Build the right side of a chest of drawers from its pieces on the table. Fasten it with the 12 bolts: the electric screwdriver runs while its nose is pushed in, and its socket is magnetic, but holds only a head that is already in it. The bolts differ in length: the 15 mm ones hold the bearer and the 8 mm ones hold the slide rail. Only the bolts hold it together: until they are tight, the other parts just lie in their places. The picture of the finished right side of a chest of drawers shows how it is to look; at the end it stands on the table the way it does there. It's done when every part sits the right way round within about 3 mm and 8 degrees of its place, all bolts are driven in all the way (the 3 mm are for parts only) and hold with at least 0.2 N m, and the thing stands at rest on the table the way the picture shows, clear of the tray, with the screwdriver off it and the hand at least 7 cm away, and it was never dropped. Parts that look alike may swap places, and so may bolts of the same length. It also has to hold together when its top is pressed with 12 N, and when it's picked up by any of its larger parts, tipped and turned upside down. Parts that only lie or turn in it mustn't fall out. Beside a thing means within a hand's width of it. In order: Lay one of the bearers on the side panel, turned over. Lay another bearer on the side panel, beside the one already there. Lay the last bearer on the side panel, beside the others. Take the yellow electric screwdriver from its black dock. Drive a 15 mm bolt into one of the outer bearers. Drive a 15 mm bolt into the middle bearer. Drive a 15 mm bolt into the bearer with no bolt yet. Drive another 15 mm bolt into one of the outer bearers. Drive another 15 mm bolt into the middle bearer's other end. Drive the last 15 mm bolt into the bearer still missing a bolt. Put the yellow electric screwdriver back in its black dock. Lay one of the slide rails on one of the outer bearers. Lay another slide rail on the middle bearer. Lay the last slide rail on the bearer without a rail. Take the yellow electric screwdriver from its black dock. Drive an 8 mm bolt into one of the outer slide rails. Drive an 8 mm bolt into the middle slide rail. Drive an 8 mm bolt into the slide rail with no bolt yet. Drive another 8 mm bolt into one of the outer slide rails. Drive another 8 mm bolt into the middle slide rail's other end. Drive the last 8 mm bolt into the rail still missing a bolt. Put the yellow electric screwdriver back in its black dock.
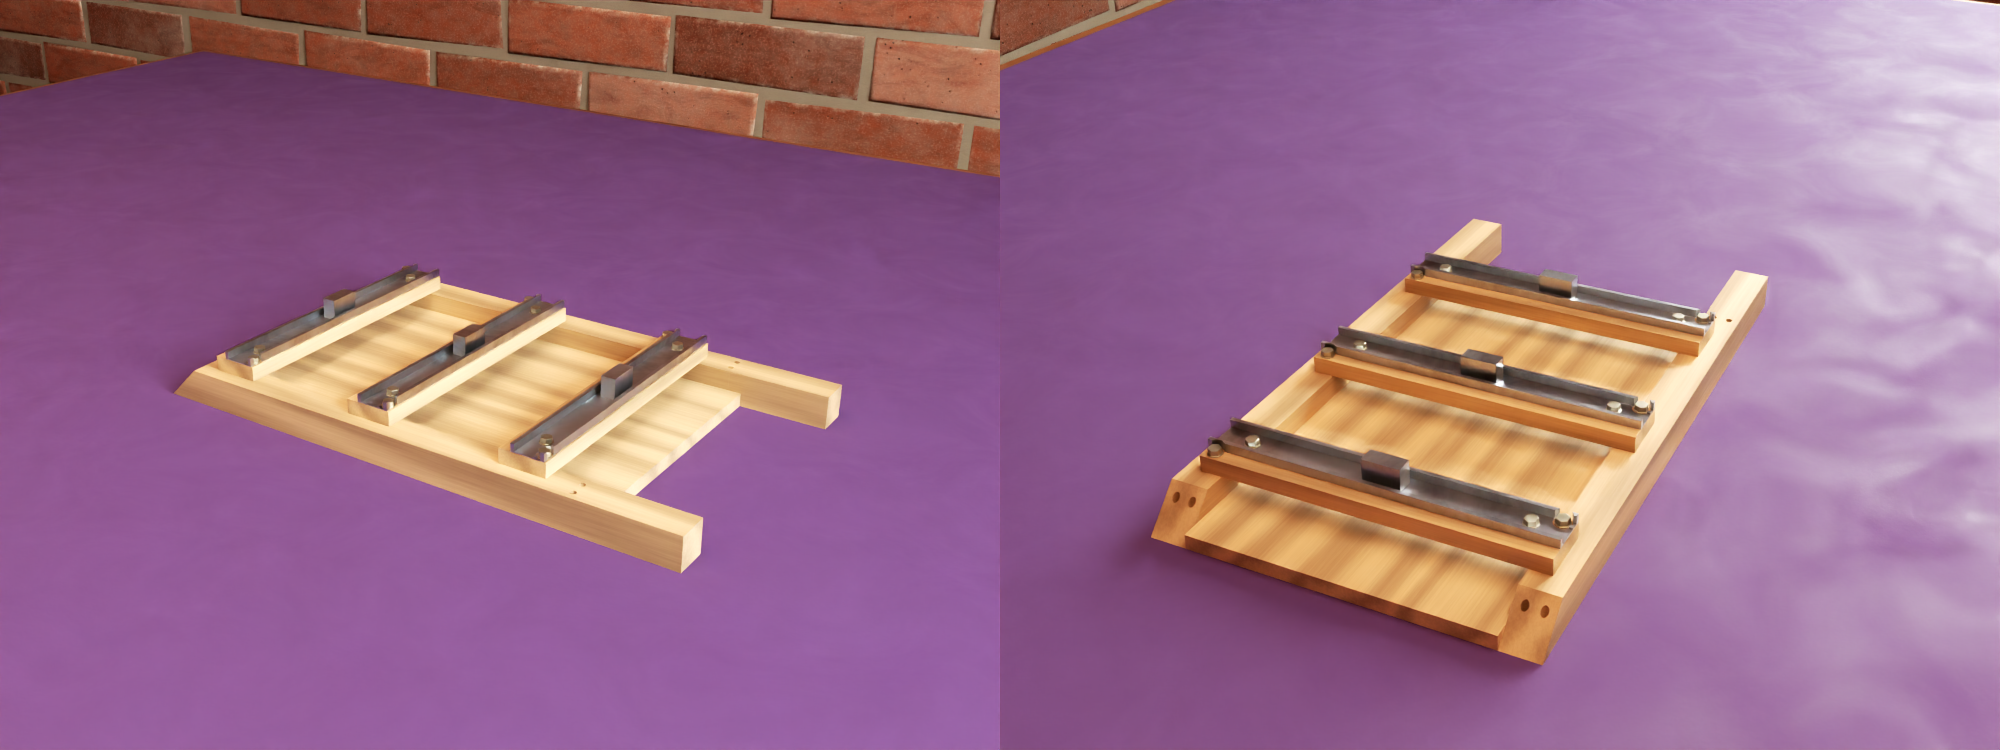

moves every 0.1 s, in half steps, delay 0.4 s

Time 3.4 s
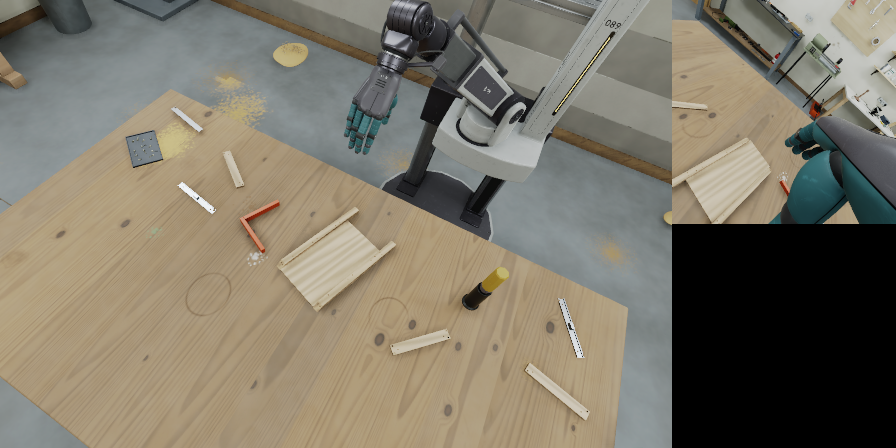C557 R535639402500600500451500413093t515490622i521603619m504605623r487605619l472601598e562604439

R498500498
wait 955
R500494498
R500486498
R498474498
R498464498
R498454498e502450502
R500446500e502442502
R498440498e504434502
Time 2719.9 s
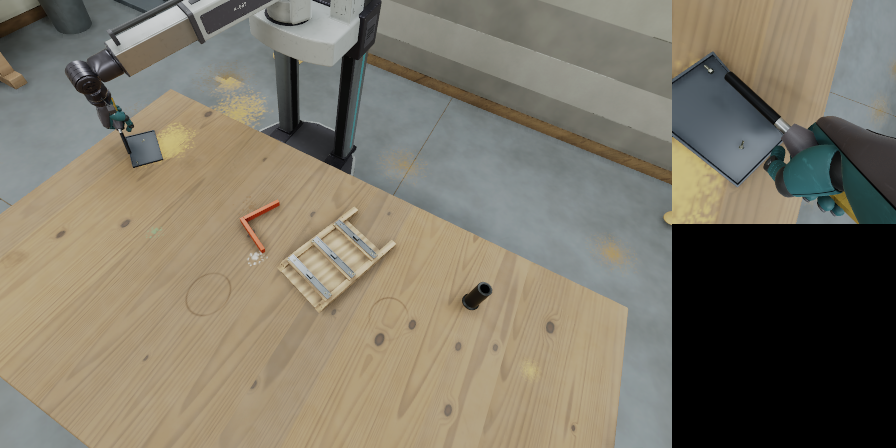C557 R346725489550569552431568475000t536564603i519531573m505529574r492526568l480528567e358665488

hold
hold
Rr499501492
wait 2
Rt498502499
hold
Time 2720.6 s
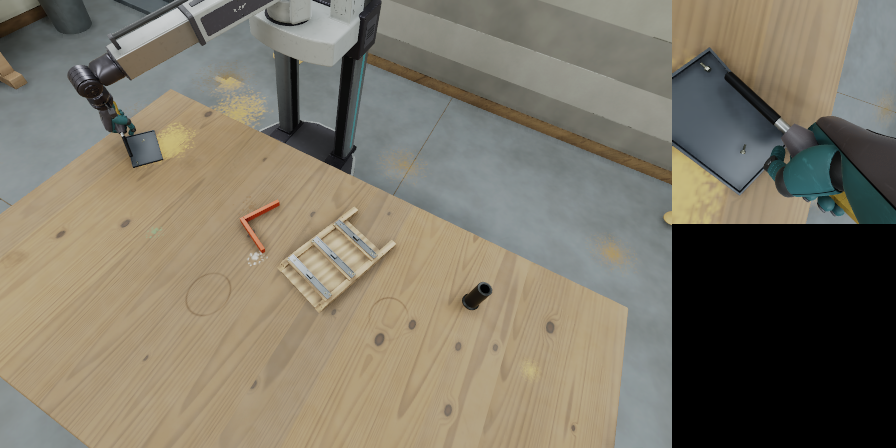C557 R346727489550570551431568475000t535564602i519531574m505529574r491526568l480528567e358667488

hold
hold
hold
Rr500500493
hold
hold
hold
hold
hold
Rr501501493
hold
hold
hold
hold
hold
Rr500500492
hold
hold
hold
hold
Rr499501493
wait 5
Rr500500492
Rt497503498
hold
Rt498502499
hold
Rt499501500
hold
Rr501501493
hold
Rt498502499
hold
Rt498503499
R500500496500496502500
R502502494500494502500t497503498
R504504492500492500500t498502499r500500492
R506504492498492500500t499501499
R504504492498494500500
R502504494500496500500
R500504496r499500493
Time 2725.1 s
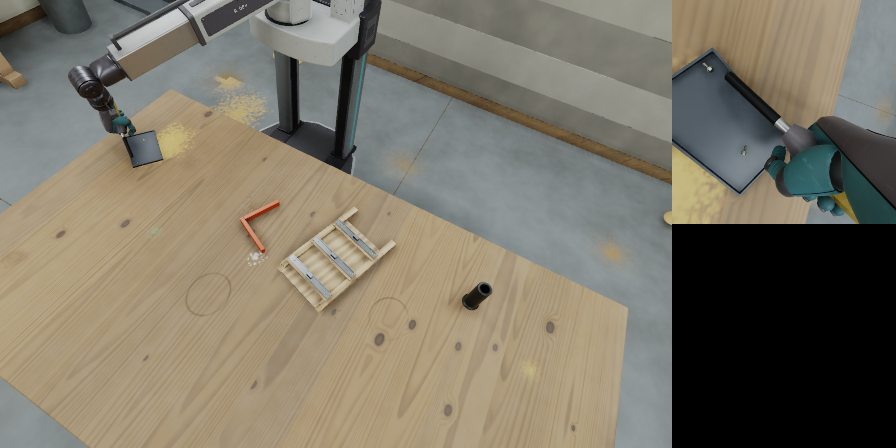C557 R347727489548570553432568473000t535564602i519532574m505529574r492526568l480528567e359667487

R500504498
R500504498
R500504498
R500504498
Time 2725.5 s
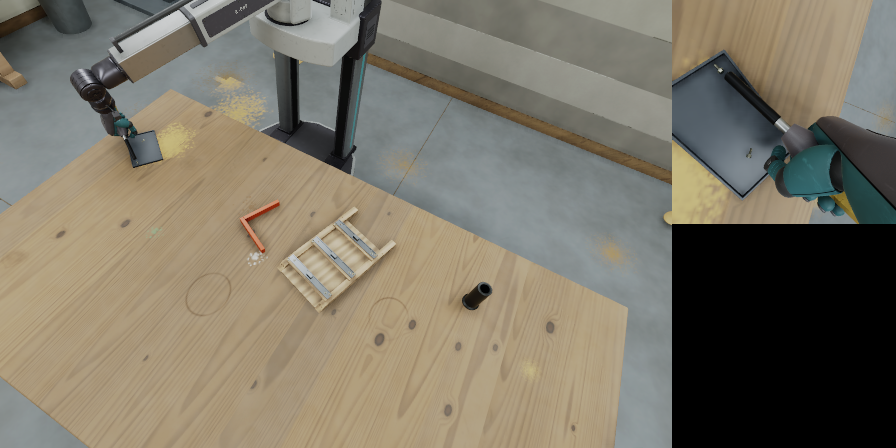C557 R347728487546569555433568470000t536564602i519531573m505529574r492526568l480528567e359668486

hold
R500498500r500501493
hold
hold
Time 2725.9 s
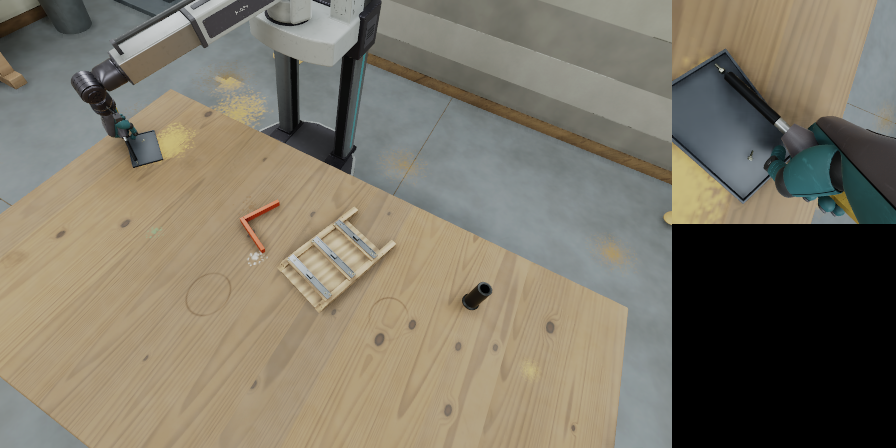C557 R347730487546569555433568470000t536564602i519531573m505529574r491526568l480528567e359669486

hold
hold
hold
Rr501501492
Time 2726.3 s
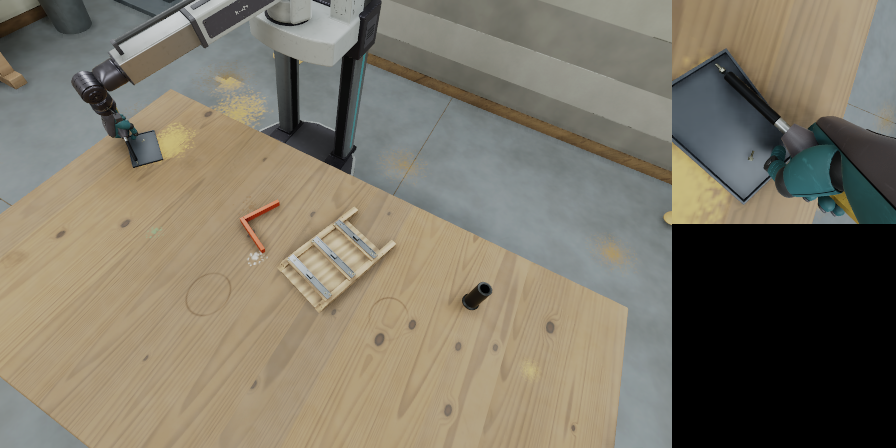C557 R347730487546570555433568470000t536564602i519531574m505529574r492526568l480528567e360669486

hold
hold
hold
hold
hold
Rr500500492
hold
hold
Ri502498493
hold
Rr499501493
Ri501499493
hold
hold
hold
hold
hold
Rr500500492
Ri500499493
hold
hold
Rt498502499i501500493
hold
Rr501501493
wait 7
Rr500500492
R500498496
R504500494
R504500494
R504500494i501499493r499501493
R504498492
R504498492
R504498494
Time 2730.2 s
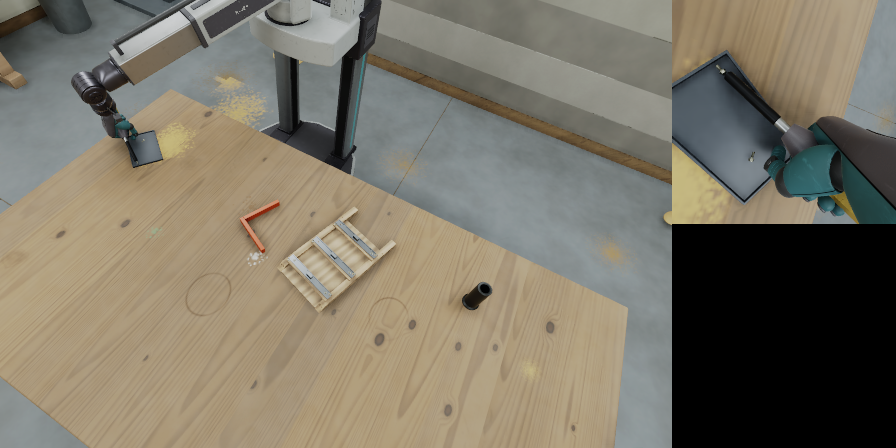C557 R348730487546570555433568470000t536564602i519532573m505529574r492526568l480528567e360669485

R504498496
hold
R502500498
hold
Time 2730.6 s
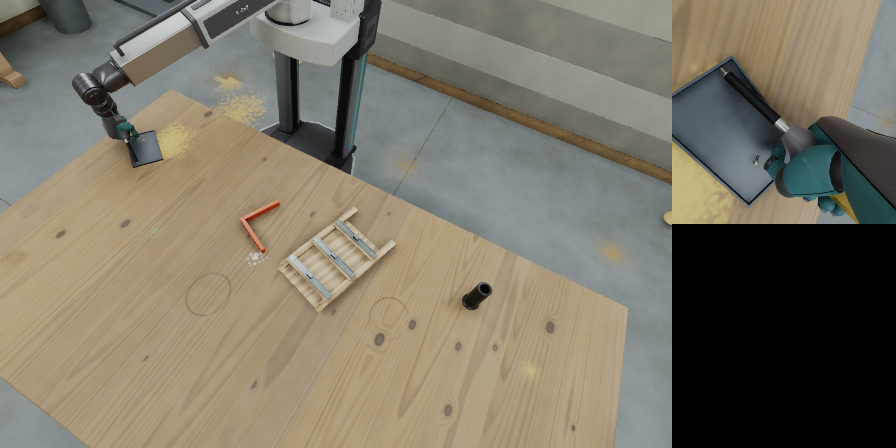C557 R349730485546570555433568470000t536564602i519532573m505529574r491526568l480528567e361669484

R502500496r500500492
R498500498
hold
Rr501501492
